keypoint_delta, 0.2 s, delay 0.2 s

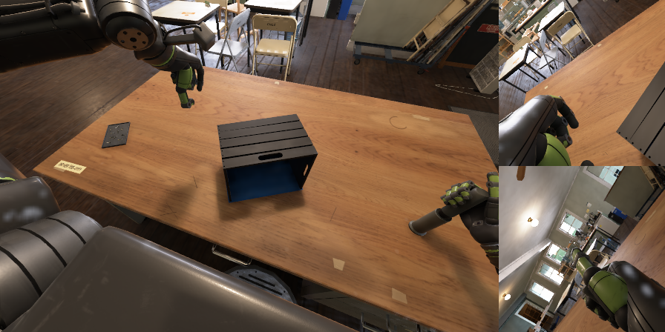R 491 400 226, -80 -18 57, 58 -2 81, 0, tips 66 95 80, 22 47 83, 5 42 78, -12 41 75, -30 52 77. L -135 277 416, 0 100 0, -17 0 -98, 29, tips 16 -17 107, 16 -77 107, 6 -44 74, -10 -41 66, -21 -39 60. Base. Camera 596, 0 80 59, 100 0 0

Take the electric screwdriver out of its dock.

R500500503496500494501499501t498501500i500500497m500500495r500500496l500499499 L500500500500500501500500501t500500500i500500500m500500500l500500499 B500500500
